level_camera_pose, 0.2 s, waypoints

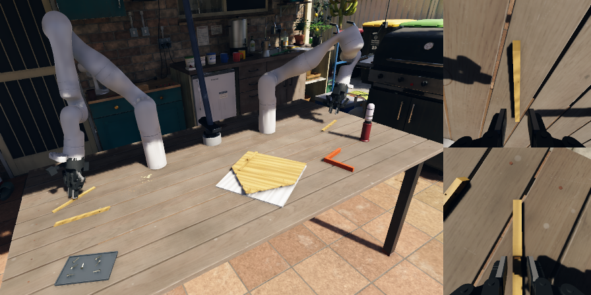R -642 602 859, -19 94 -29, -84 0 55, 24. L 612 551 1448, -29 91 -31, 72 0 -69, 26. Camera 641, -3 46 89, 100 7 0
R340650465481594471416500555024 L653638612471591469572500431026

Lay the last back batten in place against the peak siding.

R340651465481594471416500555024
